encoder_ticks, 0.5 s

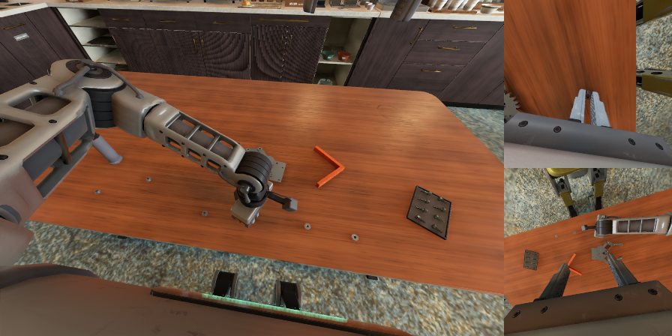R joints 127 22 -78 89 -50 111 -98, 333 -54 1225, -5 4 -100, 4 100 4, 70. L joints 86 18 -115 117 -106 69 -13, 299 33 789, 0 -1 -100, -91 42 0, 11. Torso joints 383. Base. Head 8 52. Camera 114 11 1249, 61 8 -79, 14 -99 0
3487,2297,1161,3061,1474,3313,936,70,3022,2258,743,3377,837,2830,1904,11,383,0,0,2048,2138,2640

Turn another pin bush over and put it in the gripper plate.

3317,2512,1149,3283,1539,3073,1090,24,3073,2418,870,3453,975,2736,1816,0,382,0,0,2048,2138,2639
